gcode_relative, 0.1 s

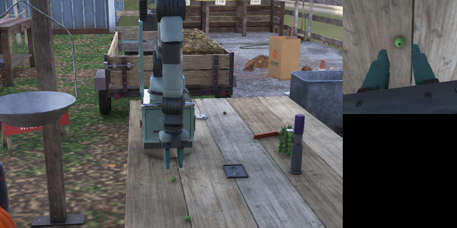R 0 -321 67, 0 0 -100, 99 15 0, 36. Camera -119 -1804 694, 7 96 -28, 100 -8 0

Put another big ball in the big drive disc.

G91 G1 X-0.2 Y-0.1 Z-1.0
